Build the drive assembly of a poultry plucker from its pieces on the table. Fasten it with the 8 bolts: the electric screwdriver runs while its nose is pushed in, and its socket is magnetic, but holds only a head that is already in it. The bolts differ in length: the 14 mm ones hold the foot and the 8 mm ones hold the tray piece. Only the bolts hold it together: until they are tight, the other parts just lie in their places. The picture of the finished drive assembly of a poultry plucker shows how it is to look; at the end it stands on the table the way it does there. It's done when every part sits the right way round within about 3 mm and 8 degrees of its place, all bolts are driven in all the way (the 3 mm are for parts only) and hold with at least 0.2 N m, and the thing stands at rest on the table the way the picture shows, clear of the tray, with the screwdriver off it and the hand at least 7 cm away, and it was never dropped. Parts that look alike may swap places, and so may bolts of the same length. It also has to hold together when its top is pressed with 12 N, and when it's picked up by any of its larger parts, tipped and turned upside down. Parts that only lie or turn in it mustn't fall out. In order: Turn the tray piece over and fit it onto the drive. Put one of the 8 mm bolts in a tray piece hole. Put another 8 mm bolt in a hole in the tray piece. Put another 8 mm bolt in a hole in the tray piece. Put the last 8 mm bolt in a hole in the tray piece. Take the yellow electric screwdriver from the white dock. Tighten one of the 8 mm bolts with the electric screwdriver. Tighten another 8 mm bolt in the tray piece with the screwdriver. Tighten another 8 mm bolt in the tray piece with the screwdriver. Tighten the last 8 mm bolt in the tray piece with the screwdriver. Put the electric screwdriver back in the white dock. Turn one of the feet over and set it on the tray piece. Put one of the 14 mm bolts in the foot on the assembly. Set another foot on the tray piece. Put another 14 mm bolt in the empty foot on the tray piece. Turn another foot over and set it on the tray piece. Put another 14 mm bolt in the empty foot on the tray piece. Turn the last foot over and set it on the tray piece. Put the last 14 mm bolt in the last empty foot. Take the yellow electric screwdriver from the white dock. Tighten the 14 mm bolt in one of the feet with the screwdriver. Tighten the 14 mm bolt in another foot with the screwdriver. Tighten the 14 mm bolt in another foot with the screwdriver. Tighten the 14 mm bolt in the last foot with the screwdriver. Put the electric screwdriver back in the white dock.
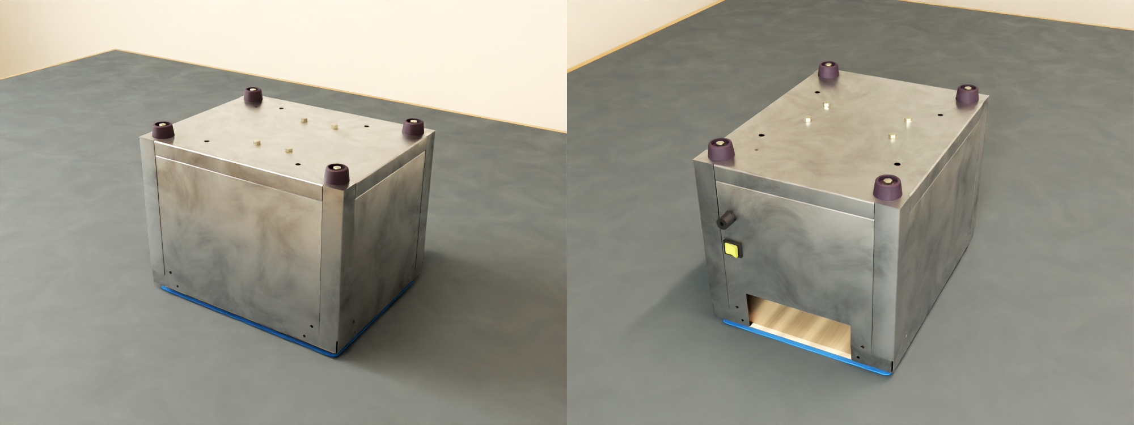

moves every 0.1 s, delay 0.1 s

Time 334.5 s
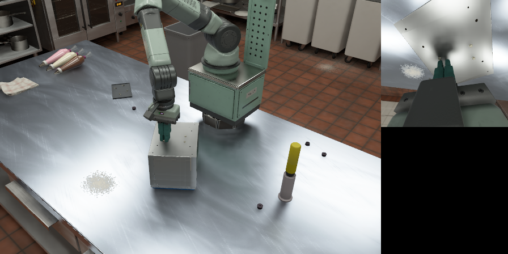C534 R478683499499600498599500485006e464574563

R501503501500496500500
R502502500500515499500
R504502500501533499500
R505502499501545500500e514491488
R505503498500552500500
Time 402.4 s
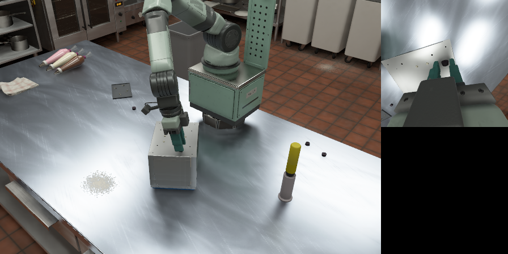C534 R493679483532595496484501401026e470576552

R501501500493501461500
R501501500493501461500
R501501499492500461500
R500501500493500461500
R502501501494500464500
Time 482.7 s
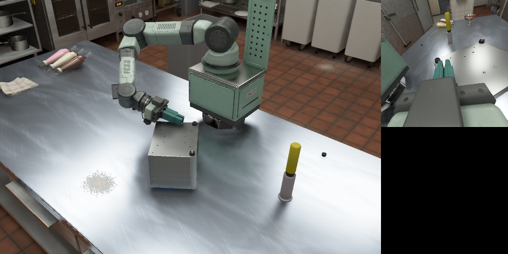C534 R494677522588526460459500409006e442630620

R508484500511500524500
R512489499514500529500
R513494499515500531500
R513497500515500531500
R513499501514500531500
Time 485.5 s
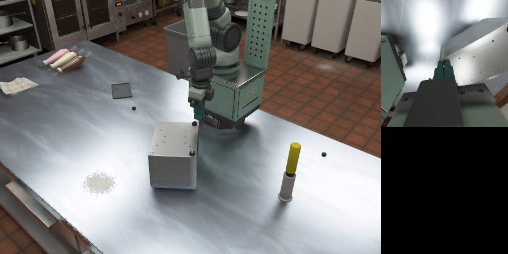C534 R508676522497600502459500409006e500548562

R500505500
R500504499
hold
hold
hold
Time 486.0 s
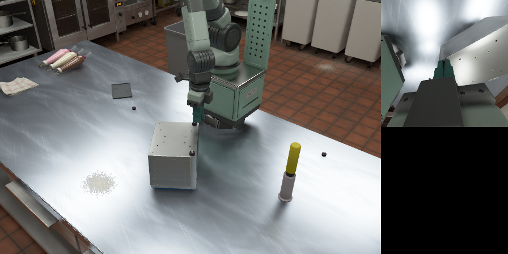C534 R507678522497600502459500409006e499549560

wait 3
R499500499500500501500
R499501499
R500503499
R500504500
hold
hold
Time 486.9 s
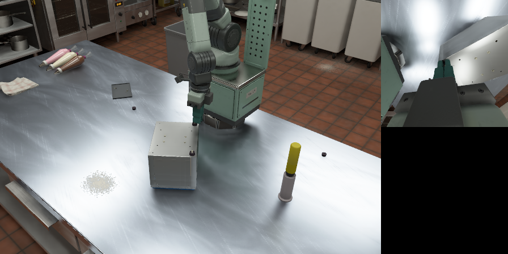C534 R507679522496600502459500409006e499549559

hold
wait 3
R500501500500496500500
R501503501500490499500
R501504502500484499500
R500504502500478500500
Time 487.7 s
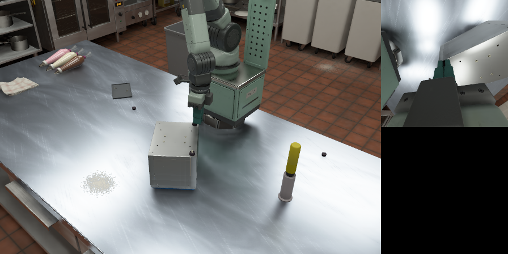C534 R507680522496600501468500405006e499550559

R500502502500474500500
R499501502500473500500
R498501502500474500500
R498501502500473500500
R499501502500472500500
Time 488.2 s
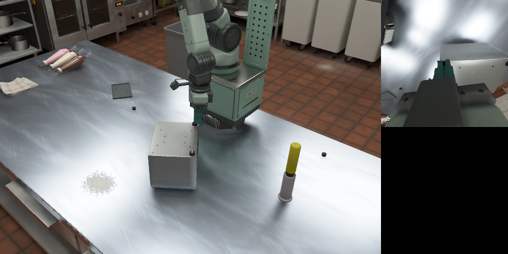C534 R507681523497600500515500401006e495551560

R499502502500473501500
R499501502500473501500
R499501503500473500500
R499501503500473499500e486505506
R498502503500472500500
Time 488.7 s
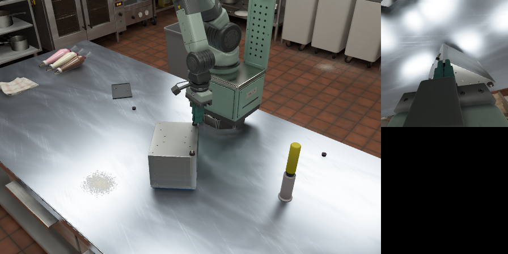C534 R506681525497600497565500424006e490552563

R498502503500472500500
R497502503501473500500
R497502502501473500500
R497502501501473500500
R497502500501473500500
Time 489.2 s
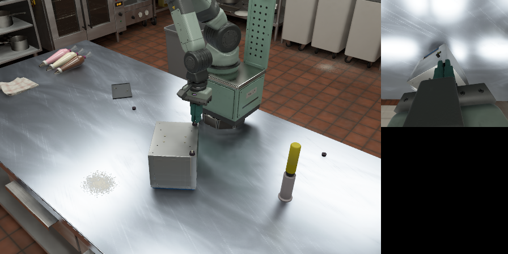C534 R505681525498600496592500461006e485554566

R497502499501473500500
R498502499500474500500
R498501499500475500500
R499501499500481500500
R499502500500489500500
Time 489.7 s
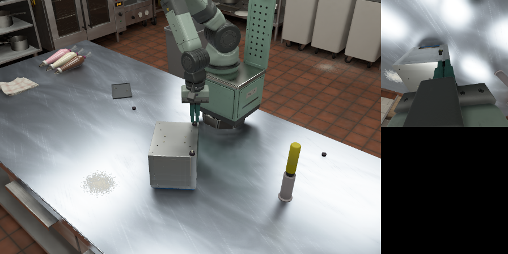C534 R504681526500600497600500508006e478557569

R501502500499502499500
R502502500499517499500e504499496
R503503499500533500500
R504503498501546500500
R505503498500553500500
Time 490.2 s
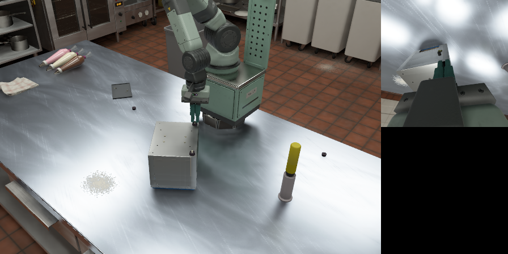C534 R505681526499600496598500480006e480556569

R504504497499555500500
R503503496500557500500
R502503496500556499500
R501503496500557500500
R500503495500558500500
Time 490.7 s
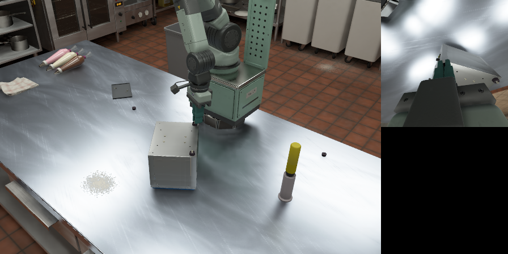C534 R507681524497600499537500407006e491552562

R499503495500558500500
R498503496500558500500
R497503496500558501500
R497503497500558501500e509501491
R496503498500557500500
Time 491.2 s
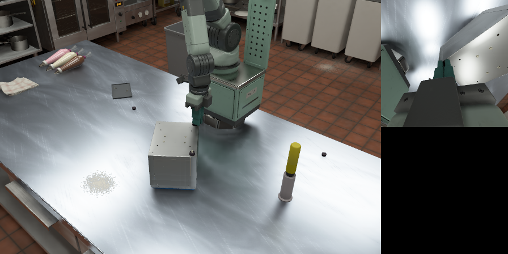C534 R506681521497600503431500428006e500550557

R495503498500557500500
R495503499500556500500
R495502500500557501500
R495502501500557501500
R495502502500557500500
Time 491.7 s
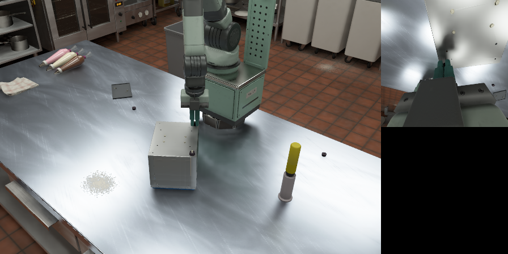C534 R504681520501600504401500513006e503550556

R495502503500557500500
R496502503501556501500
R496501504501557501500
R497501504500557501500
R498502505500557501500
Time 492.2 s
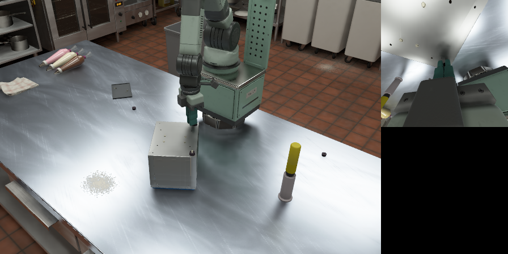C534 R502681522504600501469500595006e510548554

R500502505500557501500
R501502504500556500500
R501502504500556500500
R502502503500558500500
R503502503500557501500
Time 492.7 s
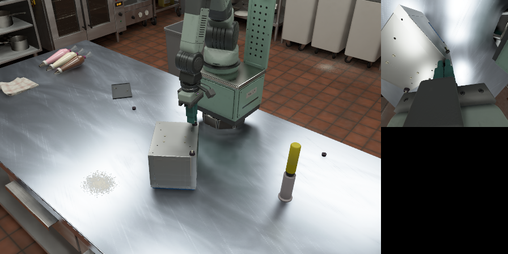C534 R502681524504600497557500582006e515547554

R504502502500558501500
R504502501500556501500
R504502500501557500500
R504502499500556500500e520503492
R504502497500554501500
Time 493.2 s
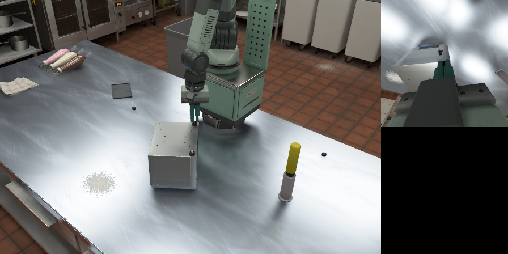C534 R505681526500600496598500482006e528548551

R503502497500551501500
R502502497500540500500
R501502497500528500500e517506492
R501501498500516501500
R500500499e511503497
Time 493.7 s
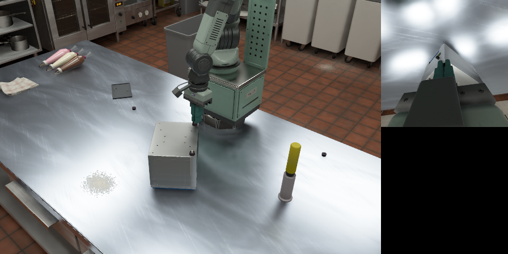C534 R506681525498600498570500429006e537550548

R500499499
R500498499e506501500
hold
hold
hold
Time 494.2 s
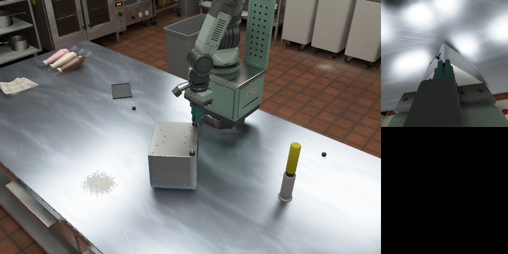C534 R506681525497600498569501427006e541551547

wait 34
R500498499
hold
hold
R500498499499500500514
R500498499499500500505
hold
hold
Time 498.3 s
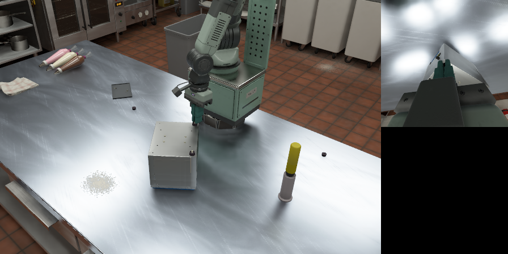C534 R506681525497600498569501427008e541551547

R500498500
R500491501
R498482502500499500500e512493513
R490474504500495499500e512492516
R478472505501489499503
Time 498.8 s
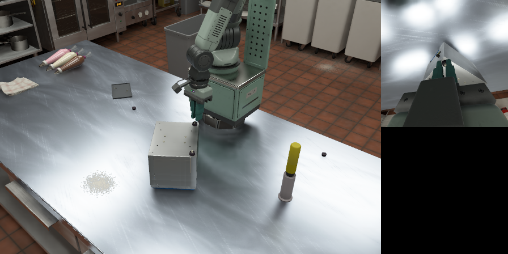C534 R506677525497600497569500428011e543548551

R466482509501483499500
R456495513501479500500
R450506515501477500500
R450511513501476499503
R452512512502476499500
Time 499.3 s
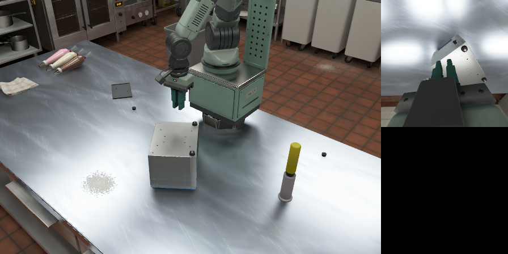C534 R484671531499600498590500456017e528548551

R454513512502476500500
R456515514501475500500
R458517517501475500503
R459518521501475500500
R460518525502473501500
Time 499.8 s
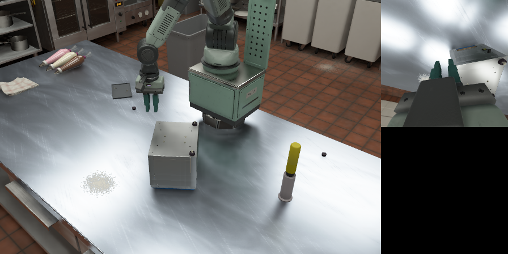C534 R460679538500600501600500501020e505555547

R464517530501473501500
R468518533501473501504
R473517537501473501500
R478517541502473501500
R483517544502474501500
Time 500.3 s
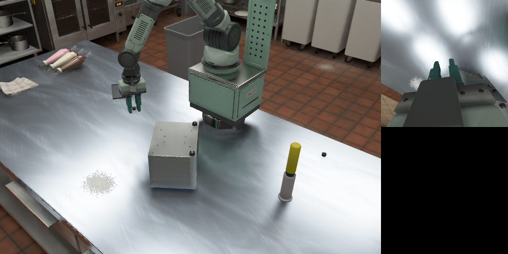C534 R444687553498600503590500544024e488559553

R488518543501475501503
R491519545501476501500
R493520546501477501500
R495520546501477501500
R496519548501477501504
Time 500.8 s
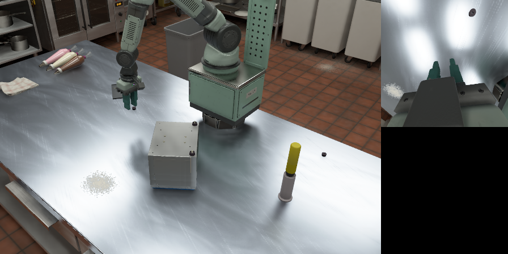C534 R436698579494600504557500582027e467564576

R495518548500477502500
R494518548500478502500
R494517543500480501500
R495516538501482501500
R498514526501488501500
